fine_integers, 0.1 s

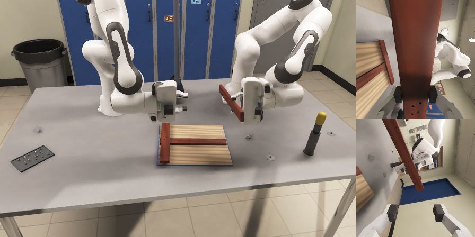R 480 -52 1026, 11 99 1, 23 -3 97, 58. L 496 151 1013, -1 -100 -9, -13 -9 99, 40. Camera 1417 -241 1576, -82 14 -55, 16 99 2
47991,-5228,102615,-3686,-21187,-21596,5790,49572,15072,101265,16586,-1132,912,4001

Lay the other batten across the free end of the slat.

48159,-461,102127,-1493,-21931,-22042,5790,50969,11742,102030,15895,-213,170,3005
